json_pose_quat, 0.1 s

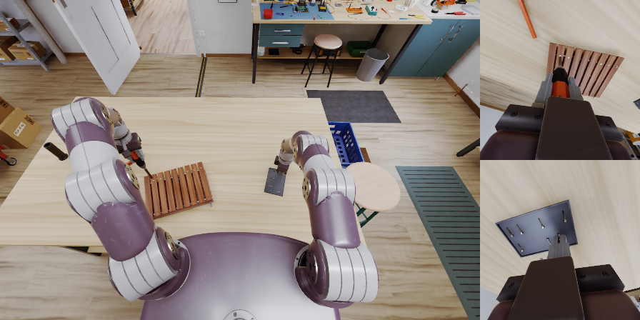R 546 -197 795, 0 0 -100, 95 -32 0, 2. L 486 448 997, -1 -1 -100, 33 -94 0, 31. Base. Camera 16 3 1709, 55 1 -83, 2 -100 0
{"right": {"position": [0.546, -0.197, 0.795], "rotation": [0.001, -0.813, -0.582, -0.001], "gripper": 0.002}, "left": {"position": [0.486, 0.448, 0.997], "rotation": [0.001, 0.986, 0.169, -0.008], "gripper": 0.031}, "base": [0.000, 0.000, 0.000]}

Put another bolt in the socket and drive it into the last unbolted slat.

{"right": {"position": [0.545, -0.197, 0.817], "rotation": [0.003, -0.813, -0.582, 0.000], "gripper": 0.000}, "left": {"position": [0.486, 0.448, 0.999], "gripper": 0.000}}
